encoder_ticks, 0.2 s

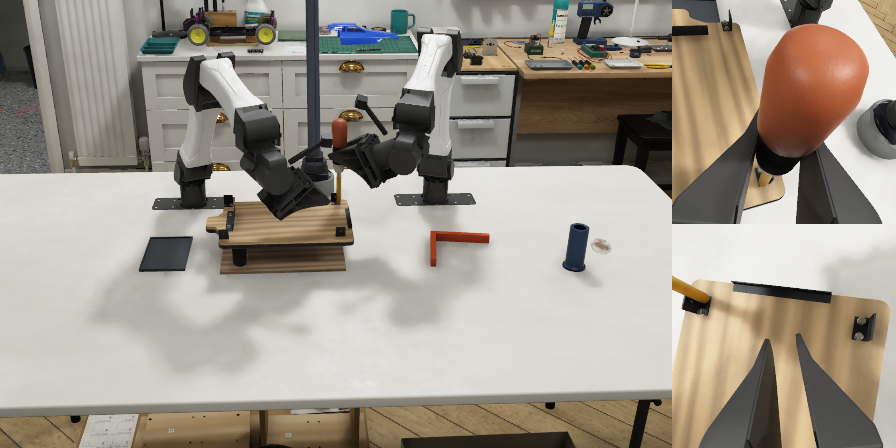R joints 27 30 77 74 50 98, 358 11 145, -30 57 -77, 93 35 -10, 17. L joints 21 2 113 67 27 90, 253 41 205, -34 -82 -46, -93 36 4, 29. Camera 1876 -40 835, -90 5 -44, 5 100 0
2354,2387,2922,2892,2617,3161,17,2290,2076,3335,2805,2357,3072,29

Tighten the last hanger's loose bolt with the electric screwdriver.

2354,2387,2922,2892,2617,3161,17,2290,2076,3335,2804,2356,3072,19
